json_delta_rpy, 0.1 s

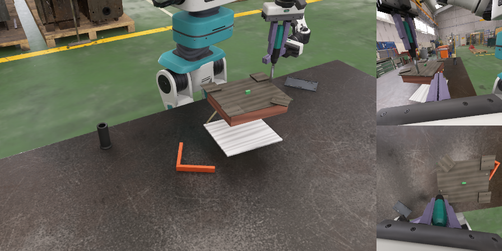R 498 -91 319, -7 4 -100, -53 -85 0, 27. L 399 11 214, 0 -99 -14, -100 0 0, 2. Base. Camera 1111 -1067 802, -60 54 -59, 67 74 0

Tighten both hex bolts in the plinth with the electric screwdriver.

{"right": {"position": {"x": -0.9, "y": -0.7, "z": -1.7}, "grip": 0.00}, "left": {"grip": 0.00}}
